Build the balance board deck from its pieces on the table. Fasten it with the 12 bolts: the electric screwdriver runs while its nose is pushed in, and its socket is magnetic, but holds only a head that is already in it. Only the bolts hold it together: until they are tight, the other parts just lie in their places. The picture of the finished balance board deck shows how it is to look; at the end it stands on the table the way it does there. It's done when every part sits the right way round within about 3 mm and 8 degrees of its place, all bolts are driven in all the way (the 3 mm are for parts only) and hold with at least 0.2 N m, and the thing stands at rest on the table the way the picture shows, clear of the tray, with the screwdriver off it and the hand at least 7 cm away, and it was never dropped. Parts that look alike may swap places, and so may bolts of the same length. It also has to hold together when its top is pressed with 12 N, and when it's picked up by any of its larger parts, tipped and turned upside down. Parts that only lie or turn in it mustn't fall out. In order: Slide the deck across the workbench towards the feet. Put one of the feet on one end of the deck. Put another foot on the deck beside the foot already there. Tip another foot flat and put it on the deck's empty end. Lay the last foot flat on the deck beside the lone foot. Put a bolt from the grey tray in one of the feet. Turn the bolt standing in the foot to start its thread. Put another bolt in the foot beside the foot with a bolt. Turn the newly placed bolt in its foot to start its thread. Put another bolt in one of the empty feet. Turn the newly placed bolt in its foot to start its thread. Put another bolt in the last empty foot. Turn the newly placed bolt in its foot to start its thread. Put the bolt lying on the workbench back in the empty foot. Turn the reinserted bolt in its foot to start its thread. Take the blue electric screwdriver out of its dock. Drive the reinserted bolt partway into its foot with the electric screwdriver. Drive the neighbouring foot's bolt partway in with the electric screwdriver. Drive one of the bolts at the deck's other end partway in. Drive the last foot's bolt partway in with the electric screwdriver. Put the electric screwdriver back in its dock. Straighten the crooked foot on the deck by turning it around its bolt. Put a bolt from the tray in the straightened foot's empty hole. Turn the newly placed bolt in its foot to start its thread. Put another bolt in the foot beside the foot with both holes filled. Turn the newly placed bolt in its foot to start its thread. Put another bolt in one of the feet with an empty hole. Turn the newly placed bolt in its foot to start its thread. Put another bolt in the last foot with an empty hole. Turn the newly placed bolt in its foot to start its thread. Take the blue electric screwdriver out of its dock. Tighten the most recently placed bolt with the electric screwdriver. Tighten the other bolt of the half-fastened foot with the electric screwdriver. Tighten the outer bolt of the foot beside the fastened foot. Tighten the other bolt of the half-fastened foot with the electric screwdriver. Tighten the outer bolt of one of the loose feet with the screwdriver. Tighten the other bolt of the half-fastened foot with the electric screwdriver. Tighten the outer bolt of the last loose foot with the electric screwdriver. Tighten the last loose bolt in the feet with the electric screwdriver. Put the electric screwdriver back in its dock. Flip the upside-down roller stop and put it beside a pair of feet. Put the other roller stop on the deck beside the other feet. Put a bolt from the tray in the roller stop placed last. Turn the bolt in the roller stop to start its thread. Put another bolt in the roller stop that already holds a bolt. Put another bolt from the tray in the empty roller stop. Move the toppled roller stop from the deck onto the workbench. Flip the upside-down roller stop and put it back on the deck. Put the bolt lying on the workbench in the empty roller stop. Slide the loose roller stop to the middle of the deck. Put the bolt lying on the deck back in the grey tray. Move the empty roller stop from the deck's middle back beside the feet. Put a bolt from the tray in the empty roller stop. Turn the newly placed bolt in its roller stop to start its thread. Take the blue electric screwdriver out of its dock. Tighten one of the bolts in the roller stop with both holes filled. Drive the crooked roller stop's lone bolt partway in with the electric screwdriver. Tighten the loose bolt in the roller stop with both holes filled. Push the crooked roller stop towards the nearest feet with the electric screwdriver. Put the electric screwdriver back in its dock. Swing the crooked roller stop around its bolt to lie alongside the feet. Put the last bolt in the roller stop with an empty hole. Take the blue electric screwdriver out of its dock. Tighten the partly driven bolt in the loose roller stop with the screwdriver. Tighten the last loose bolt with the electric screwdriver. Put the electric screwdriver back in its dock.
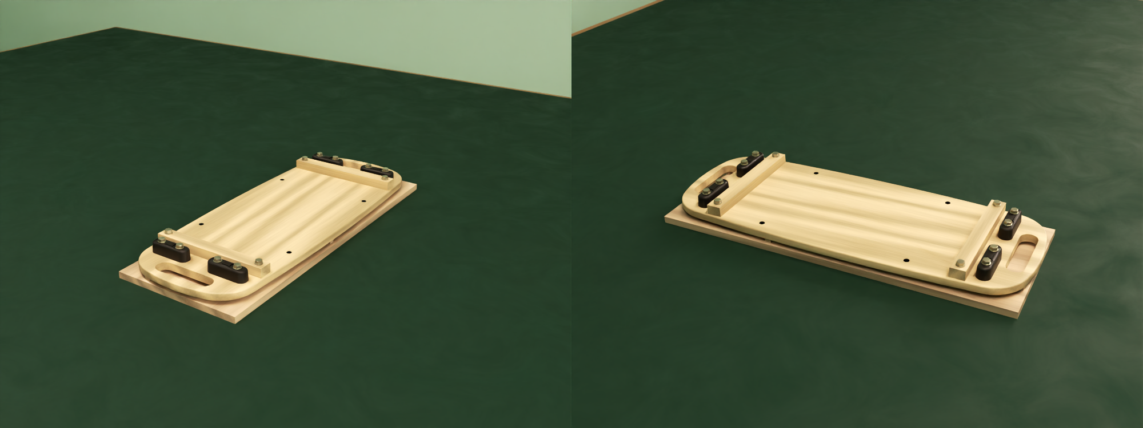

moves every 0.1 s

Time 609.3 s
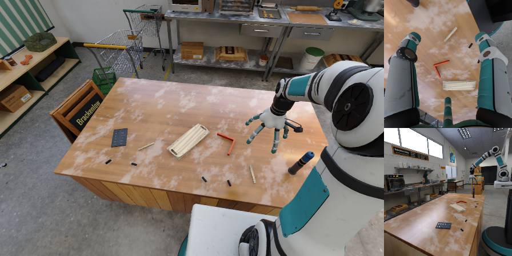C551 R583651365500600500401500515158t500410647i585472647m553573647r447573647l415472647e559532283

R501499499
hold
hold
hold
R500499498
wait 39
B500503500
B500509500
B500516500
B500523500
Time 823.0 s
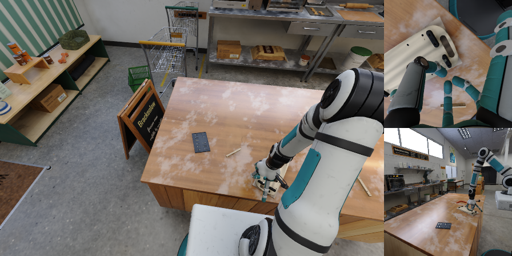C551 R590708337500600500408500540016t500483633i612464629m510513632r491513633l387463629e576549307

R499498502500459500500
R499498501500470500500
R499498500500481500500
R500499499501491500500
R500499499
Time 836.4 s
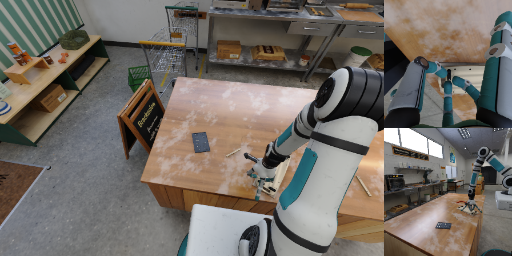C551 R583708339500600499600500500017t500484632i612464630m510513632r490513633l387464629e573548307

R460500534501499500500
R461500534501498500500
R462500534
R462500535
R462500536501499501500
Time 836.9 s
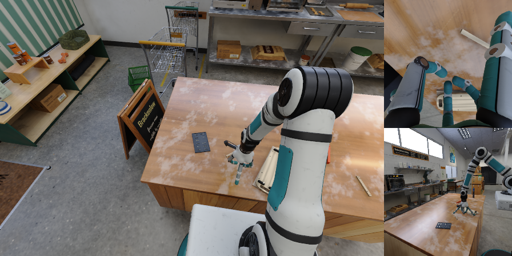C551 R562708358501600499600499502017t500484632i612464630m510513632r490513633l387464629e558552315

R461500535
R462500534500499501500
R462500533500498501500
R461500532
R460500533
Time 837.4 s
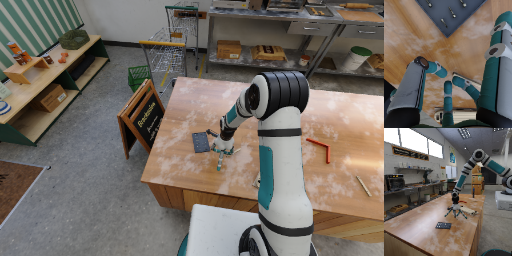C551 R541708376500600499600500505017t500484632i612464630m510513632r490513633l387464629e546559322

R460499533501499501500
R460498533
R461498533501499500500
R463499534500499500500
R465503532500499501500
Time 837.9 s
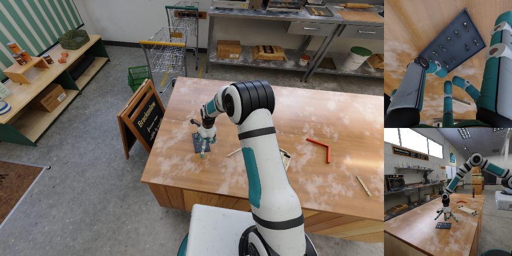C551 R521708393501600499600500506017t500484632i612464630m510513632r490513633l387464629e535569328

R468508528501499501500
R474511522
R479512517
R486509511
R492505506
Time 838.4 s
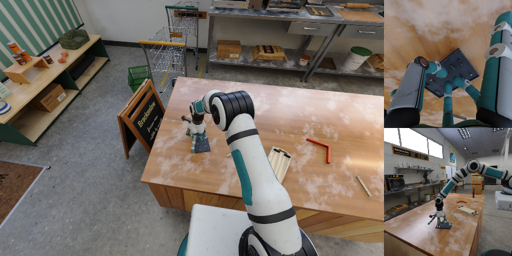C551 R507714405500600499600500507017t500484632i612464630m510513632r490513633l387464629e529582332

R497501503
hold
hold
hold
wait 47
R501504501500499502500
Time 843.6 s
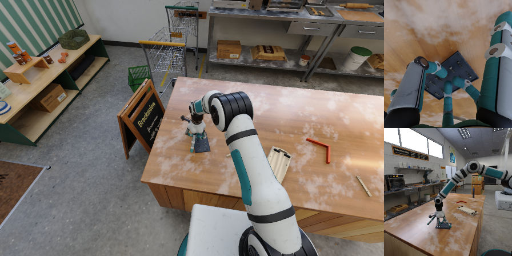C551 R507715405500600500600500507017t500484632i612464630m510513632r490513633l387464629e528583333

R501512504500498504500
R502514504500498504500
R501510502
R501507500500500501500
R500506499
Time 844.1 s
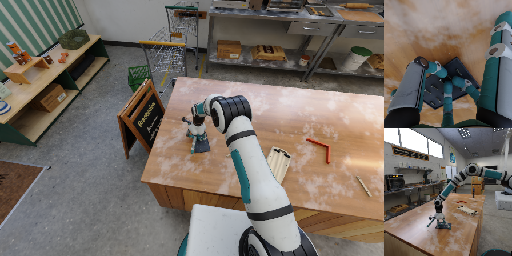C551 R507721407495600499599505509017t500484632i612464630m510513632r490513633l387464629e529588335

R501504499
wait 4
Rt500498502
Rt500502501i501499499m498498500r502497500
Rt500504501m497496500r503496500
Rr503496500
